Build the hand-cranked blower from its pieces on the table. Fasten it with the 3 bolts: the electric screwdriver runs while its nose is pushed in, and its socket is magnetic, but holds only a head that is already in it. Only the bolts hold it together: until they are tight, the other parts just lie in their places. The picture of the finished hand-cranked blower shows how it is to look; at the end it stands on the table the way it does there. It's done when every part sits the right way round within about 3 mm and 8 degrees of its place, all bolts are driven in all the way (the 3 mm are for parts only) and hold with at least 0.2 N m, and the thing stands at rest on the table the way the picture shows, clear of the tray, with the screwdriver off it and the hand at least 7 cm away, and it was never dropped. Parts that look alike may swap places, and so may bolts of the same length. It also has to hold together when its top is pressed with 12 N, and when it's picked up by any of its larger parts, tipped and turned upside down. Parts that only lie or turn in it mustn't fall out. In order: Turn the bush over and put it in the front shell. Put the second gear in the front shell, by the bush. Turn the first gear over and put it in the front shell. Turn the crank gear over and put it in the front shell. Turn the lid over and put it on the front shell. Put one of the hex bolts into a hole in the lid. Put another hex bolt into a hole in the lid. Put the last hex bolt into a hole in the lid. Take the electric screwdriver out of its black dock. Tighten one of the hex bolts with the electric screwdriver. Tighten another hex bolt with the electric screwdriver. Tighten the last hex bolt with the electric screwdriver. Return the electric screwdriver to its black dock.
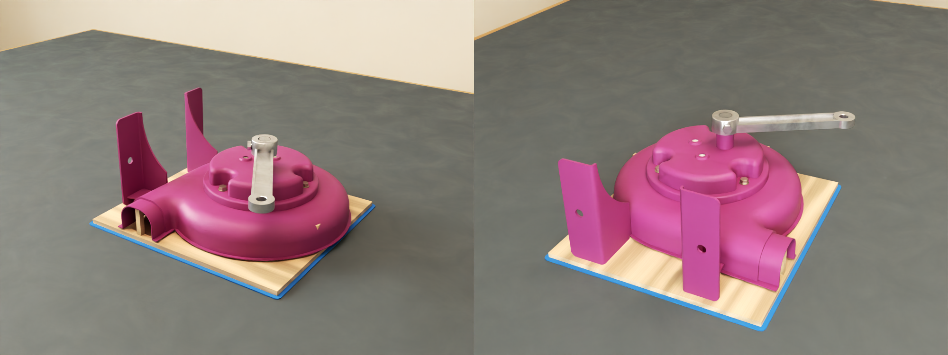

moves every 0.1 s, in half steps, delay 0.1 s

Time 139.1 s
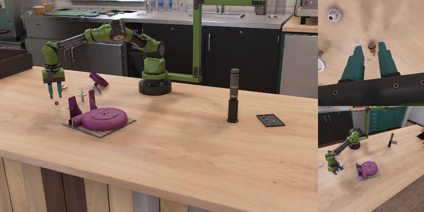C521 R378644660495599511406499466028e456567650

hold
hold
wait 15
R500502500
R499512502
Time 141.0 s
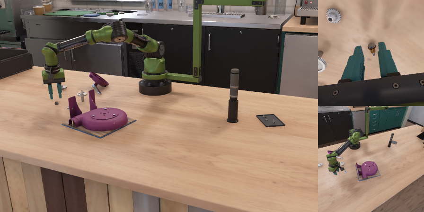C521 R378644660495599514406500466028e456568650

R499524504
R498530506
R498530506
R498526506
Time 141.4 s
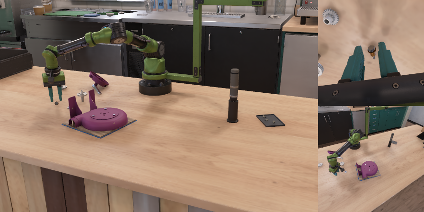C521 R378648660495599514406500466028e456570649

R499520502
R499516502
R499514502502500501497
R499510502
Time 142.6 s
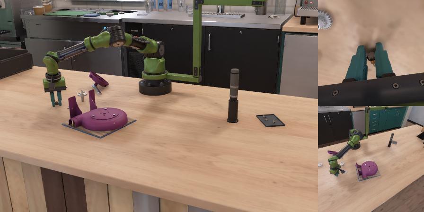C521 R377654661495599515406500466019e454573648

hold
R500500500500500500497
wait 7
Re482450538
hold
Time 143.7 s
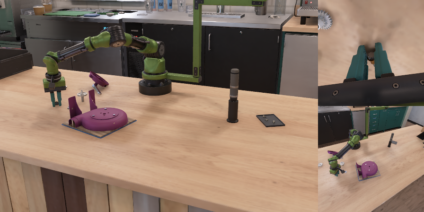C521 R377654661495599515406500466017e454573649

hold
hold
hold
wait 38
R500496500
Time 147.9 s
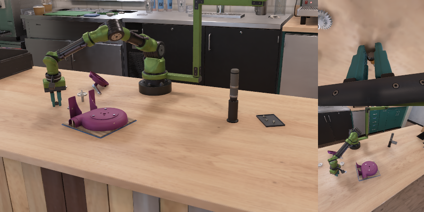C521 R377654662495599515406500466017e452566653

R500492500
R503484499498500499500
R506474495
R513464485493502502500
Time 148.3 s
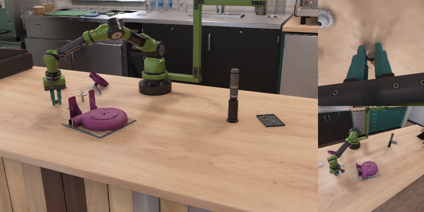C521 R378651661495599514406500466017e452565654

R521454473484506503500
R531448462478508504500
R538446451472510504500
R545450445467512504500
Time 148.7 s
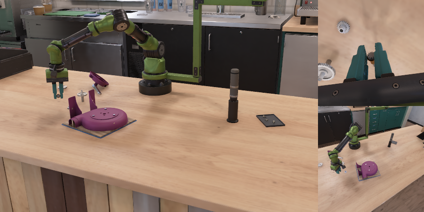C521 R383641655493600502405493470017e458557656

R550456442465514504500
R554462442465514504500
R554464442466512502500e550456526
R554466442465512499500
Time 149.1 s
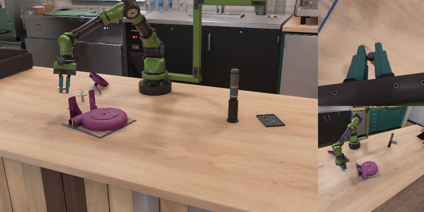C521 R394632642488597477403484483017e469544662

R556470442465512499500
R557478445465512499500
R557484447465512499500
R556488449463510497500
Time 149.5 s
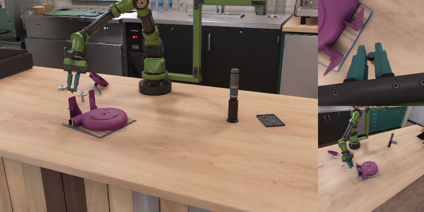C521 R406626630485587454402482496017e478536669

R558492449463508497500
R557494453463510497500
R558496455464510495500
R558498455464508493500
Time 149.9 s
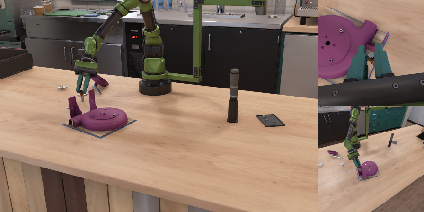C521 R418625620483572433402484508017e482531677

R561500454464506493500e513504485
R560508456463506492500
R557516459462508494500
R551518466466506494500
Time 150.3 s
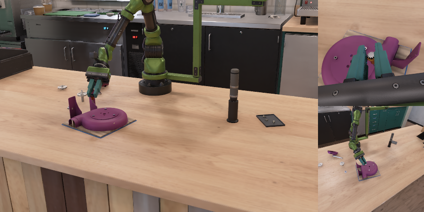C521 R431626610482553417402493516017e485532674

R546518473470504495500
R536514478477502495500
R526510485484502497500
R513506492
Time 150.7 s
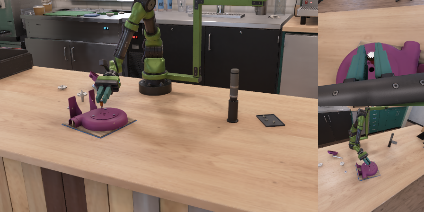C521 R440629605481536409402500520017e486538664

R505504497498500499500
R500500500
hold
hold
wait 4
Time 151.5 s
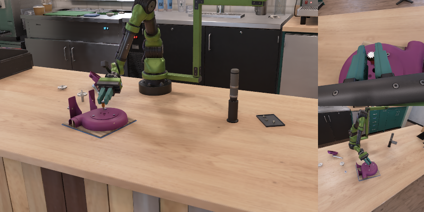C521 R441630604481535408402501520017e486540662

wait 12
R502506501
R502514501
R501520503
R502520501
R502520501
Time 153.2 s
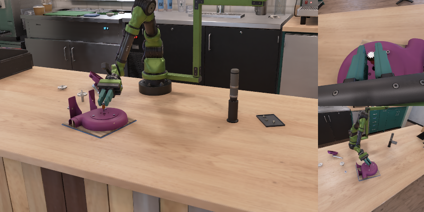C521 R442632604481535408402501520017e485542659

R502516501
R500516500
R500514500
R500514500
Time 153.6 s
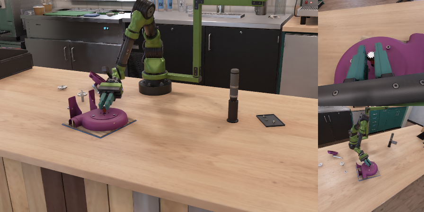C521 R442636604481535408402501520017e485545656

R500512500
R500512500
R500510500
R500506500
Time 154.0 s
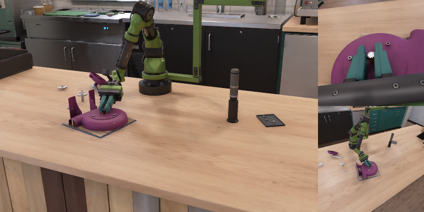C521 R442639604481535408402501520017e484548654

hold
R500502500
hold
Re474490515
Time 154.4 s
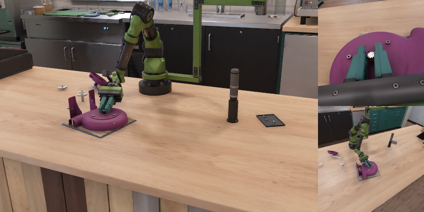C521 R442640604481535408402501520017e484549653

hold
hold
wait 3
R500500500500500500507
hold
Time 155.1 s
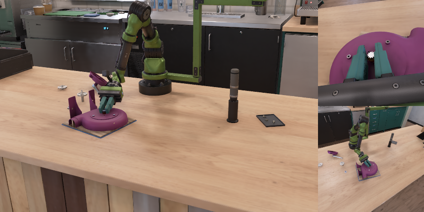C521 R442640604481535408402501520017e480547655

hold
hold
R500498500
R502496501
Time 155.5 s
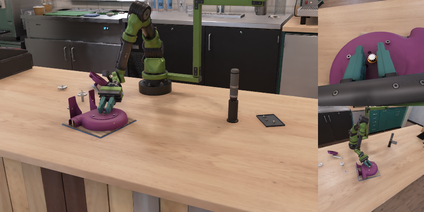C521 R442640604481535408402501520024e480547655

R501492504
R501486511
R502482515
R505480518
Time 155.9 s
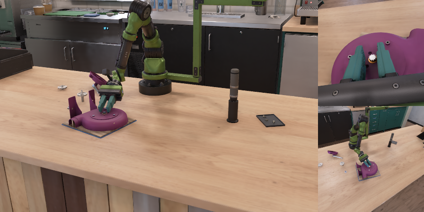C521 R442638605481535408402501520024e481546656

R505480518
R504486514
R502492507
hold
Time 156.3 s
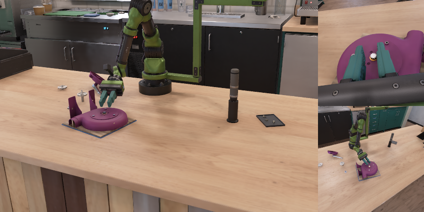C521 R443635609481535408402501520024e481542661

hold
hold
hold
Re479492514
hold
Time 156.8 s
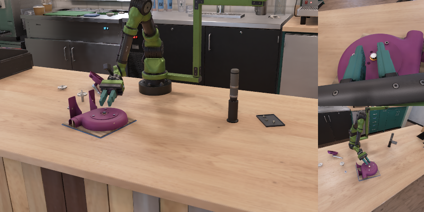C521 R443634609481535408402501520024e481541661

hold
hold
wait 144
R497496501
R495488503504500501500
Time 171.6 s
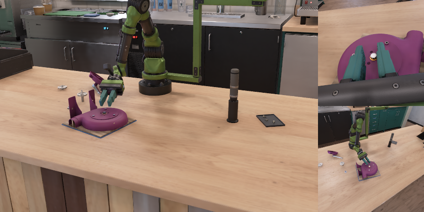C521 R443634609481535408402501520024e479540663

R487474507510498501500
R479454512516496503500
R469438518522496505500
R461430523528494505500
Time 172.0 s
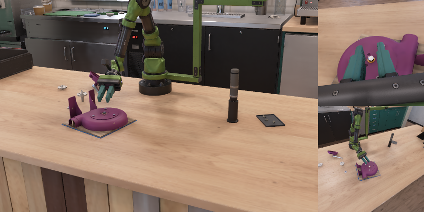C521 R440629611482540410402498519024e480534672

R456432528532492504500
R452442533532492506500
R452452533530494505500
R454462534532492506500
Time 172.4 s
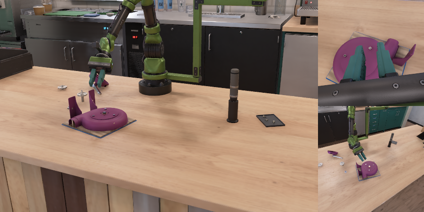C521 R432614616485558420401491512024e484525694

R455470536534492505500
R454482540535490503500
R451494543537488503500
R450508545537488503500
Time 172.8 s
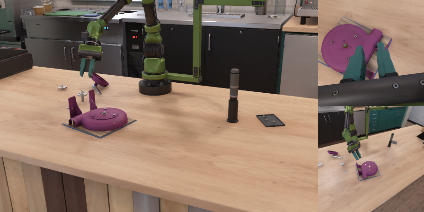C521 R422607624487575435401486503024e485524698

R452516546537486501500
R454526546538486499500
R456536545536486499500
R456548547534486500500
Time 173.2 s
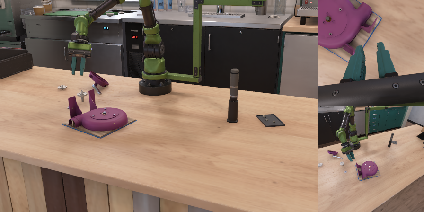C521 R411610634492590457402486489024e480527689

R455558549534484498500
R458568547534484498500
R461574544530486497500
R466576540526488498500
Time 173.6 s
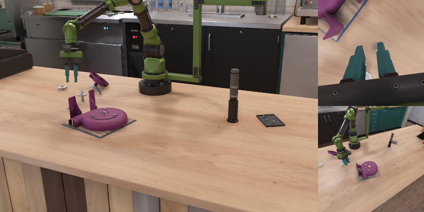C521 R402622644497598480403492475024e471534676

R470574535524490497500
R478560524518492497500
R487540515511494499500
R493522508
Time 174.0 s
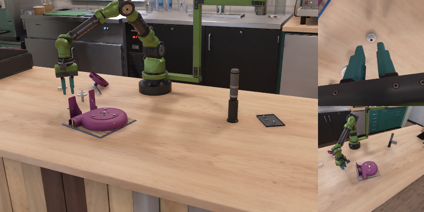C521 R395638651500600497406500467024e462543667

R497508503502500501500
hold
hold
hold
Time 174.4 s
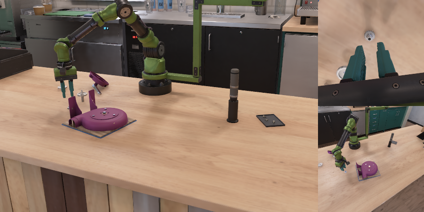C521 R394640652500600500406500466024e461545666

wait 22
R502506501
R503518499
R503530497
R503534499
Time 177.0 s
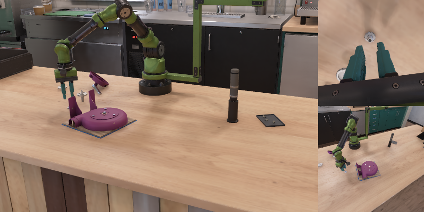C521 R395643652500600500406500466024e461545666

R503528499
R502522501
R500516500
R500514500
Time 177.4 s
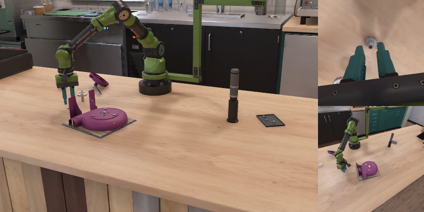C521 R395649652500600500406500466024e459548664

R498512499500500500497
hold
R500502500
hold
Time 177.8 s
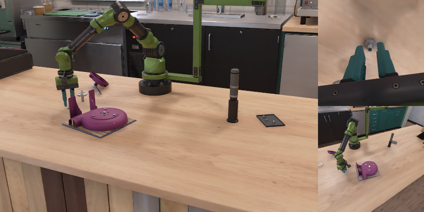C521 R395651652500600500406500466024e458549663

hold
R500500500500500500497
hold
R500500500500500500497
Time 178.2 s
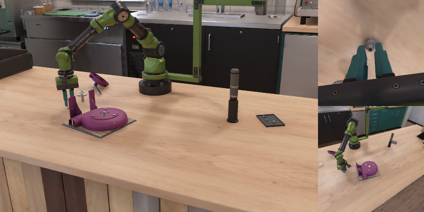C521 R395651652500600500406500466018e458549663

hold
R500500500500500500497
hold
R500500500500500500497
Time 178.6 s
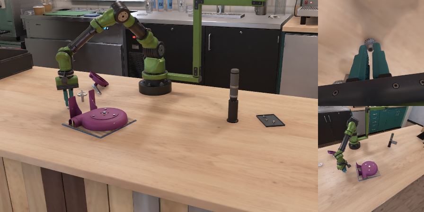C521 R395651652500600500406500466012e458549663

hold
R500500500500500500497
hold
hold
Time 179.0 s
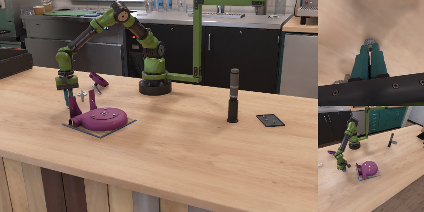C521 R395651652500600500406500466008e458549663

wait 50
R500498500
R500494500
R499490502
R500482500500498500500
R501472498500496500500
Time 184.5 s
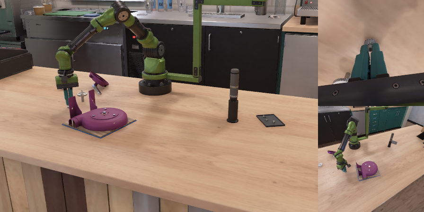C521 R395649652500600500406500466008e458548664

R502464494500490500500
R505458491500484500500
R511454485500476500500
R514454481500468500500
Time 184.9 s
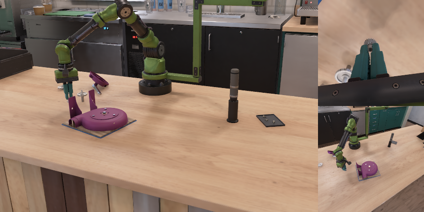C521 R396641651500600500409500458008e461545666

R514454481500464500500
R514454483500464500500
R512456483500462500500
R512458483500462500500
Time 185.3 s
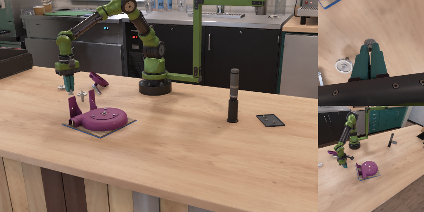C521 R399631647500600500424500435008e465540670

R512462483500464500500
R515468480500464500500
R517472480500462500500
R519474481501462498500
